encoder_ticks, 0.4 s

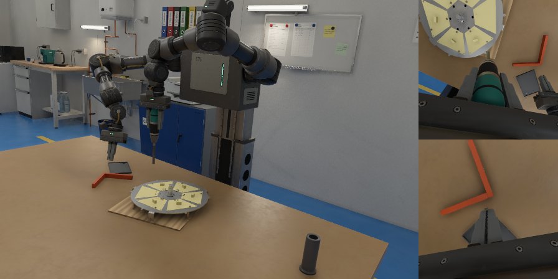R joints 81 48 -119 116 -37 -32 -62, 475 -261 838, 34 19 -92, 44 -90 -2, 2. L joints 111 -1 -109 102 -67 17 31, 458 0 1038, 0 0 -100, 33 -95 0, 36. Torso joints 790. Base. Camera 1362 953 1353, -77 -58 -26, -61 79 7
2974,2593,691,3372,1623,1684,1347,2,3308,2040,806,3203,1284,2239,2403,36,790,0,0,2048

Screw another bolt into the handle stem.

2810,2613,731,3295,2090,1872,793,0,3326,1959,777,3042,1296,2308,2197,0,790,0,0,2048
